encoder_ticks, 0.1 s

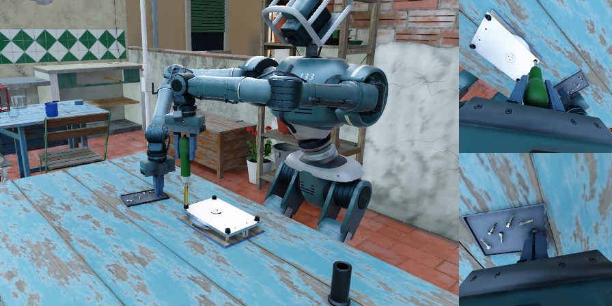R joints 93 54 -124 99 -93 59 142, 442 -299 16, 0 0 -100, -99 11 0, 3. L joints 97 -6 -93 68 -83 90 -77, 461 -102 204, 1 1 -100, 50 -87 0, 34. Torso joints 363. Base. Camera 1112 856 567, -62 -72 -30, -76 65 1
3111,2659,639,3174,990,2716,3659,3,3146,1985,994,2822,1099,3067,1174,34,363,0,0,2048

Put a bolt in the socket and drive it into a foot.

3112,2659,639,3173,991,2716,3658,0,3141,1982,993,2815,1100,3065,1167,0,363,0,0,2048
